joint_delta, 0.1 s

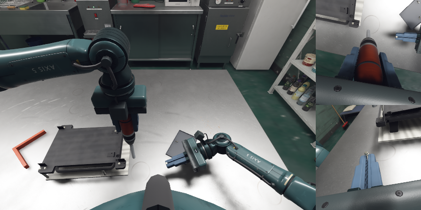R joints 25 34 -52 80 -58 67 -100, 362 -42 833, -25 93 -26, 97 26 0, 2. L joints 89 32 -80 118 -87 99 88, 363 82 1054, 0 1 -100, 3 -100 -1, 34. Torso joints 443. Base. Head 0 44. Camera 112 0 1375, 72 0 -69, 0 -100 0

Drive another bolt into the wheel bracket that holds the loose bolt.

R500499500497501501498502 L500407489448487493541490 T501 B500500500
